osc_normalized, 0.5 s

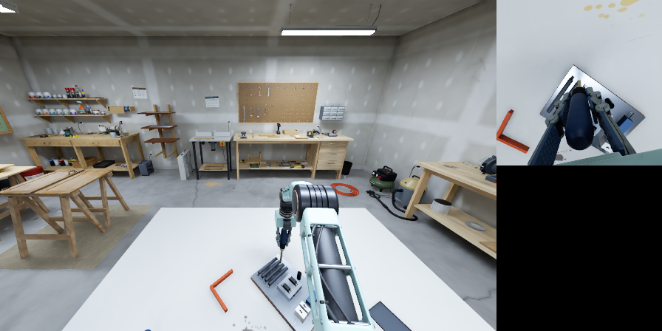R 662 -44 164, 2 0 -100, 0 -100 0, 29. Base. Camera 13 135 851, 93 0 -37, 0 -100 0

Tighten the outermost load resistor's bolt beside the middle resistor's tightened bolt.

[0.002, 0.000, 0.066, 0.000, 0.000, 0.000, 0.78, 0.000, 0.000, 0.000]
